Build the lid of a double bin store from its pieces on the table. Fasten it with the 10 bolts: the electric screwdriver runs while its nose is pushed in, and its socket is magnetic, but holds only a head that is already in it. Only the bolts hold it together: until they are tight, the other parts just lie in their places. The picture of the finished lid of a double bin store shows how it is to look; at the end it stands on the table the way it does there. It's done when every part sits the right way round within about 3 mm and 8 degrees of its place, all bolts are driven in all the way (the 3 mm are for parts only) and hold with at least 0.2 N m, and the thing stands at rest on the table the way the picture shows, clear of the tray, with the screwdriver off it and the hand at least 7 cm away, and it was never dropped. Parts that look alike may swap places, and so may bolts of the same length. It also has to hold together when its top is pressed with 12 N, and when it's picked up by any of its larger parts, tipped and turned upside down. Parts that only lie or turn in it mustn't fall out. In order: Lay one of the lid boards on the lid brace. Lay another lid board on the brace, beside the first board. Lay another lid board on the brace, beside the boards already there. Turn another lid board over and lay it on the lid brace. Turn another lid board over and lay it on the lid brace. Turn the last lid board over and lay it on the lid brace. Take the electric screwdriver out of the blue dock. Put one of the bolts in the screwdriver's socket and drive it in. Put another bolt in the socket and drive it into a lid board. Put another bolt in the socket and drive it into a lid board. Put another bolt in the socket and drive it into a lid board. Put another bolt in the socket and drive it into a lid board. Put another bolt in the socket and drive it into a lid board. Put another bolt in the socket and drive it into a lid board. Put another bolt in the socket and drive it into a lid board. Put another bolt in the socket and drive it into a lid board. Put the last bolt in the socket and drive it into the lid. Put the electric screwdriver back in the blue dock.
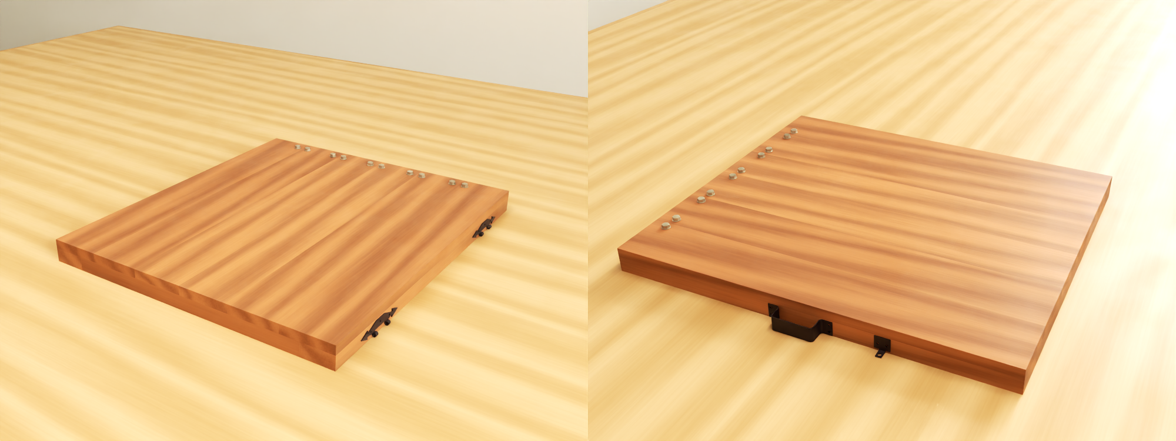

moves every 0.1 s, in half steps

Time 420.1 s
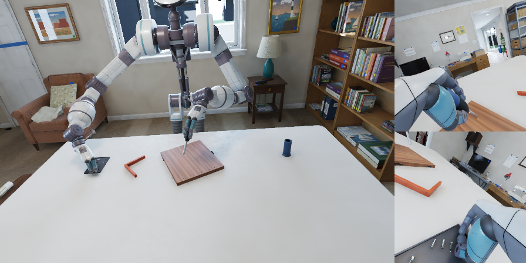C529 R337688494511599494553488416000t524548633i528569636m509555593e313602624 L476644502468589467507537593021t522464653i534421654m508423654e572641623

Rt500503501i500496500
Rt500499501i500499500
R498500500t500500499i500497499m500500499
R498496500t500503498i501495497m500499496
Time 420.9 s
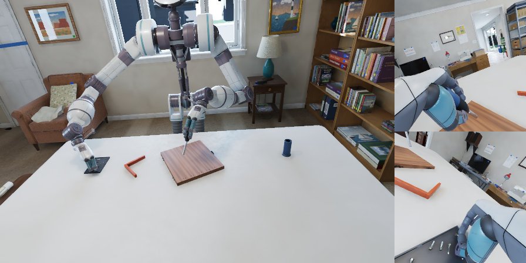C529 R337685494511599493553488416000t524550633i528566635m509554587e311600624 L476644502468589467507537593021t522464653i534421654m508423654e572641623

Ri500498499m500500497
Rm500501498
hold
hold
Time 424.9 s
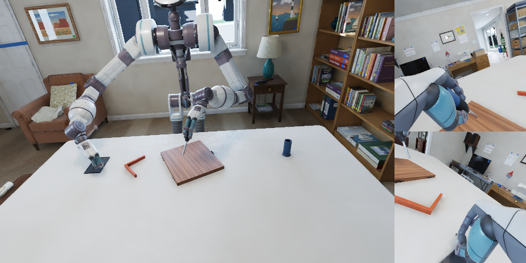C529 R350680493519598499552489416000t524550633i528566635m509555584e312601622 L476644502468589467507537593021t522464653i534421654m508423654e572641623

R582486491513500483500 Lt502469489
R586486490514500481500
R585490488512500481500
R584494490512500481500e522522471 Lt503469489
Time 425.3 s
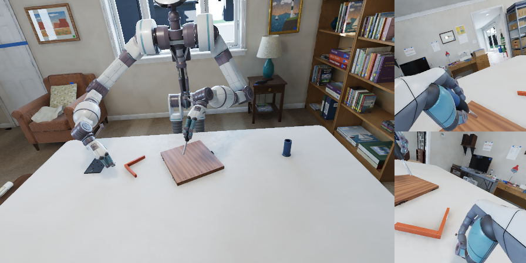C529 R369678491533594509551491414000t524550633i528566635m509555584e316606616 L476644502468589467507537593021t522464653i534421654m508423654e572641623

R586492490512500481500
R585492488512500481500 Li496519494
R588496490512500481500
R586498490512500481500
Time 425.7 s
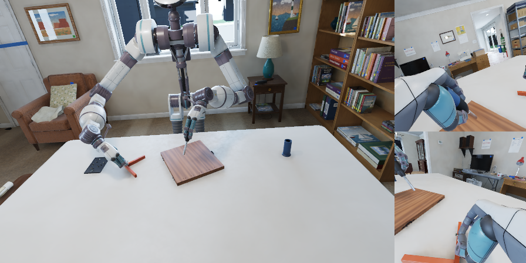C529 R388676489545587518550492414000t524550633i528566635m509555584e323611609 L476644502468589467507537593021t522464653i533420655m508423654e572641623

R586496490512500481500
R586498490512500481500 Li498520493
R586500492513500483500
R586500492513502483500
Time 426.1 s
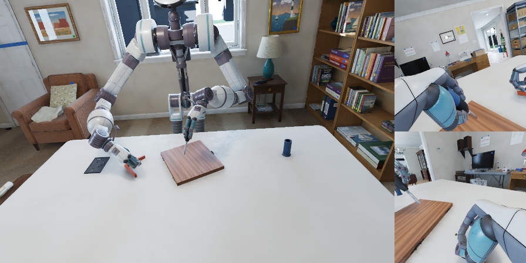C529 R408675488556578526549494413000t524550633i528566635m509555584e332618603 L476644502468589467507537593021t522464653i534421655m508423654e572641623

R586498492512502481500e541524471
R586500492512500481500
R586500492513500483500
R589504495513500483500
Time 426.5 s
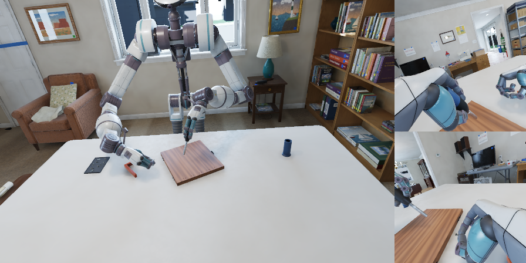C529 R427675486566567533548496412000t524550633i528566635m509555584e341624597 L476644502468589467507536593021t522464653i534421655m508423654e572641623

R587502496512502481500
R585500498512502481500i500498500
R586502502512500481500
R584502503513500483500
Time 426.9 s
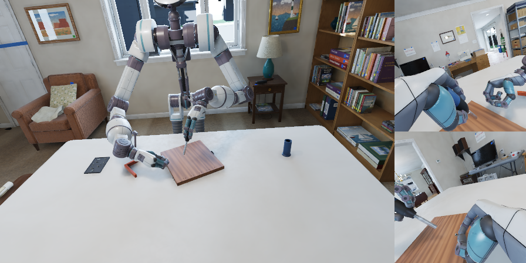C529 R446675487575553539547498412000t524549633i528565635m509555584e353630593 L476644502468589467507537593021t522464653i534421655m508423654e572641623

R582502503511500485500e546520486
R570500504508502488500t501504498 Lt502470489
R557500506506502491500
R538502506505500493500
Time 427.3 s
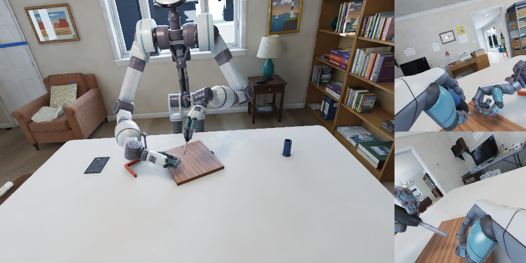C529 R461675488579544542547500412000t524550633i528565636m509555584e362634591 L476644502468589467507537593021t522464653i534421655m508423654e572641623

R523500503
R511500502i500499499
R504500501
hold
hold
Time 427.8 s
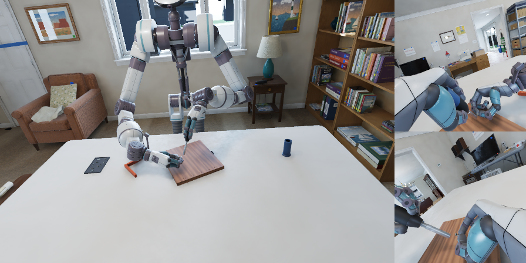C529 R463675488580543542547500412000t524550633i528566635m509555584e364635591 L476644502468589467507537593021t522464653i534421655m508423654e572641623

hold
hold
hold
hold
hold
hold
hold
hold
hold
hold
hold
Lm500512495
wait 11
R501500504502500498500
R506502507503500497500
R510504510505500497500
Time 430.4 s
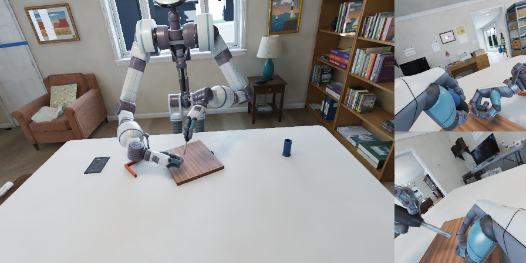C529 R464675489580542543547501412000t524550633i528566635m509555584e365635591 L476644502468589467507537593021t522464653i534421655m509423654e572641623

R511504512505502497500
R510504510503502497500
R508498509
R505494505
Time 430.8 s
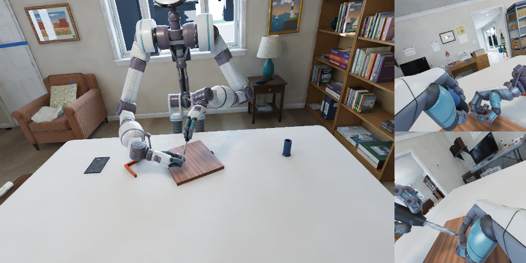C529 R466675491581539543546502411000t524550633i528566635m509555584e365637593 L476644502468589467507537593021t522464653i534421655m509423654e572641623

hold
hold
R500498500
hold
R500496502
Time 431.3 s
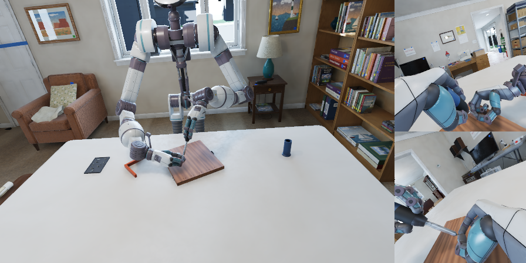C529 R466674491581539543546502411000t524550633i528566635m509555584e365636593 L476644502468589467507537593021t522464653i534421655m509423654e572641623

R502494502
R502492502
R503492503
R503492503
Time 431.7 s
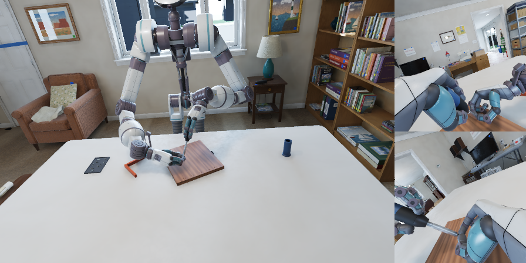C529 R466673492581539543546502411000t524550633i528566635m509555584e365636593 L476644502468589467507537593021t522464653i534421655m509423654e572641623

R505492503
R505490503
R505490503
hold
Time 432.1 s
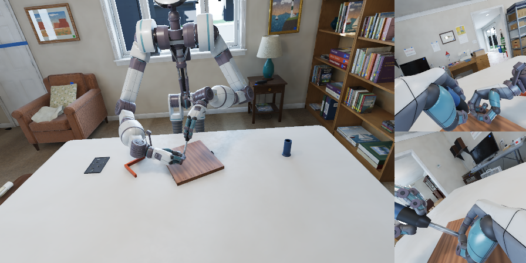C529 R467672492581539543546502411000t523550633i528566635m509555584e364636594 L476644502468589467507537593021t522464653i534421655m508423654e572641623

R500498502
R500504498
R497508497
R497508497
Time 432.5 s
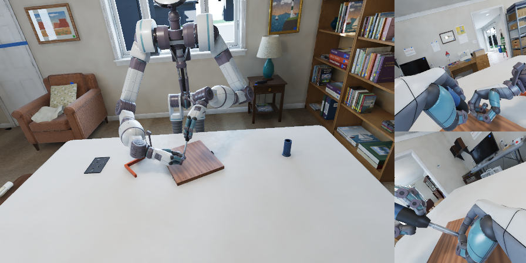C529 R467673492581539543546502411000t523550633i528566635m509555584e365636593 L476644502468589467507536593021t522464653i534421655m509423654e572641623

R498506498 Li497520492
hold
hold
Lt503469489
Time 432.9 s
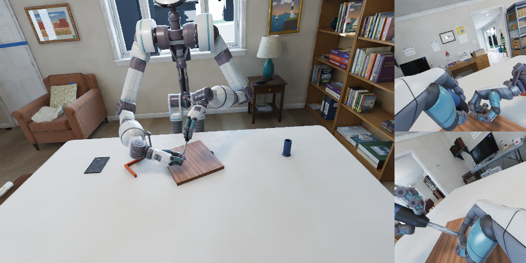C529 R466673492581539543546502411000t524550633i528566635m509555584e365636593 L476644502468589467507537593021t521464653i534421654m509423654e572641623

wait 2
R500498500
R500494502
R503492503
R506488507
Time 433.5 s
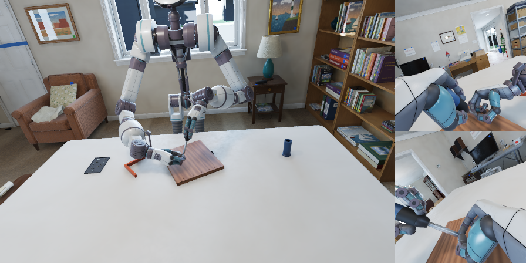C529 R467672492581539543546502411000t523550633i528566635m509555584e364636594 L476644502468589467507537593021t521464653i534421654m509423654e572641623

R506488507
hold
R502498500t503503498i500497499
R502504498t504504498m500500499
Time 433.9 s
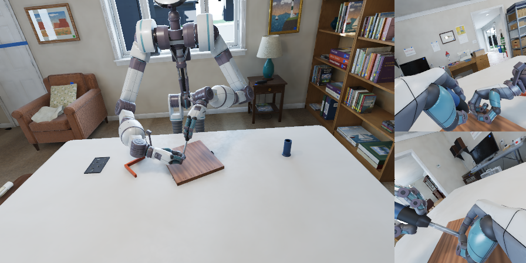C529 R467672492581539543546502411000t523550633i528566635m509555584e364636594 L476643502468589467507536593021t521464653i534421654m509423654e572641623

R499508496i501496498m500500498 Lt504469489
R498508498t504505497i501495498m500500497e499496494
R498506498t503506497m500501497
Rm500501497 Li496520493
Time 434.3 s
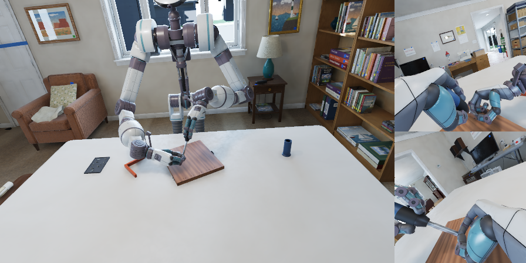C529 R466673492581539543546502411000t525550633i528566636m509556580e364636593 L476644502468589467507537593021t522464653i534421654m509423654e572641623

hold
hold
Li497520493
hold
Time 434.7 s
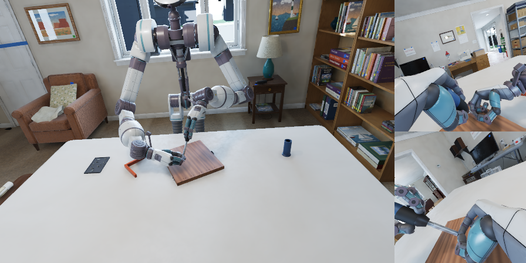C529 R466673492581539543546502411000t525550633i528566636m509556579e364636593 L476644502468589467507537593021t522464653i533421654m508424654e572641624

R500498500 Lt502469489
R502494502 Lm500511495
R503490503
R505486505
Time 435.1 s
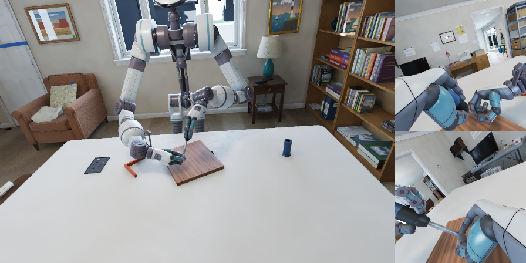C529 R467672492581539543546502411000t524550633i528566636m509556579e364636593 L476644502468589467507537593021t522464653i533421654m509424654e572641623

R507486505
R505490503
R502496500
R499504496
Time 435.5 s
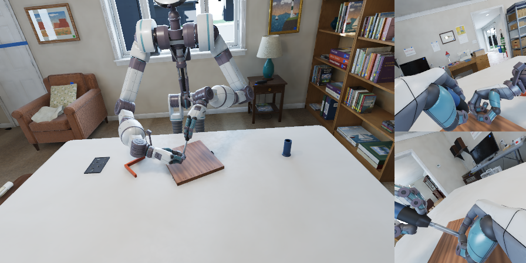C529 R467672492581539543546502411000t523550633i528566636m509556579e363636594 L476643502468589467507536593021t522464653i533421654m509424654e572641623

R499508496
R497508497t503504497i500497499 Lt501469489
Rt502503498i500498499m500499502
R498502498t502503498m500499503
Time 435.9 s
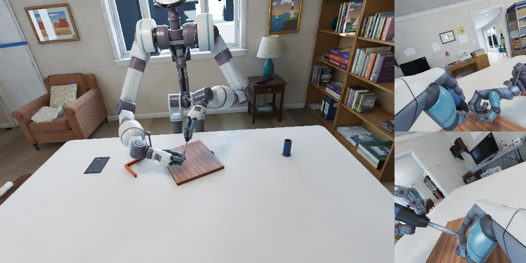C529 R466673492581539543546502411000t524550633i528566636m509555580e364636593 L476644502468589467507536593021t522464653i533421654m509424654e572641623

Rm500499504
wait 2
Rm500500501
hold
R502496502
